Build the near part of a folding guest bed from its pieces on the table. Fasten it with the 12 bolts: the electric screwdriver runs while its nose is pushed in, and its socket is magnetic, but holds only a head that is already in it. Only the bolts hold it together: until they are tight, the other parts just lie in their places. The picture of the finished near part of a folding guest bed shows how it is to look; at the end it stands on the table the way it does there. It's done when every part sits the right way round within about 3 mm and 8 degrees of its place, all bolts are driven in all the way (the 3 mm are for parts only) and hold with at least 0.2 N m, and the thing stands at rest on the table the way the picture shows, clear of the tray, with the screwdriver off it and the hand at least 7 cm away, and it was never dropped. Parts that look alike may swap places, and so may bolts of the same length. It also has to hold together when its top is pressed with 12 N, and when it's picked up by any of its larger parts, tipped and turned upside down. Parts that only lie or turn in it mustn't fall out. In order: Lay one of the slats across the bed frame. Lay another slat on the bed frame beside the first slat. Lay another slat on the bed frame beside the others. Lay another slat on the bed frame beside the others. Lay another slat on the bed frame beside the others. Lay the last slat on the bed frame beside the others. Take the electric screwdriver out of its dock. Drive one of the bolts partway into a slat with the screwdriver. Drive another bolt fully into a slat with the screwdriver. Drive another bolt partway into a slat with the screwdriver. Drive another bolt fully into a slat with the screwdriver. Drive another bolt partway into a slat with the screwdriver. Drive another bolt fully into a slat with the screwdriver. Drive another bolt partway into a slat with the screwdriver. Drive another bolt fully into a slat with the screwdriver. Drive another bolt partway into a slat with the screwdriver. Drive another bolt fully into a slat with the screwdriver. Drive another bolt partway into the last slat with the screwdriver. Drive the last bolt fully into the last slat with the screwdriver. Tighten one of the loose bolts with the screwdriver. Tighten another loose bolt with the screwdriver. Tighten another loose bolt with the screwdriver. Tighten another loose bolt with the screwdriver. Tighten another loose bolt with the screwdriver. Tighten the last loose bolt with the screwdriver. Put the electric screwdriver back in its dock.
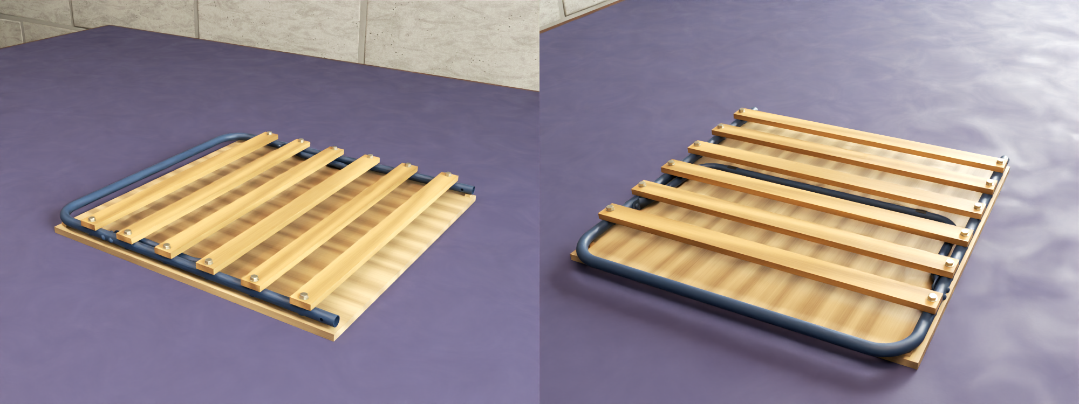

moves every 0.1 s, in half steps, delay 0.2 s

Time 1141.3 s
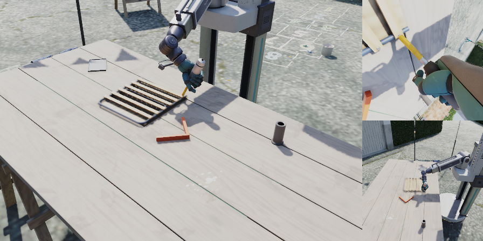C534 R519688589526546415570552549000t537566602i519532573m506529574r492526569l479527569e499641639

hold
Rt497503498
hold
hold
Rm499499498
hold
Ri501499490l504501482
hold
hold
Rm501500498r500503483l504500482
hold
Rl502502480
R497498501
Ri501498490
hold
Rl503501481
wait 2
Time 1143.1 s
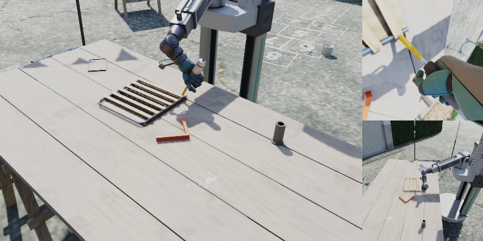C534 R520688589525547415570551549000t536565602i519531574m505529574r492526569l479527569e499640639

hold
hold
hold
hold
Rt498504498m500501498
hold
hold
Rl503501480
Rm499500498
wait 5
Rm501500497
hold
R493490495501500498500i502499490
R487480489498500495500
R474482478494502492500t499505498
R464488469493502489500i501499490
R462494468494500487500r500503484
R472496476495500490500m500499498l504501480
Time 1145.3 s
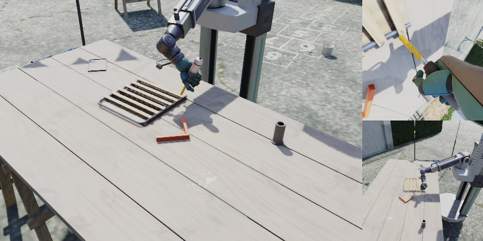C534 R516685585527543414573550547000t537565602i520531574m506529574r492526569l479527569e496639637

R482500485498500495500
R491504495t498505497
R496504499
R497502501
Ri500499490l503501480
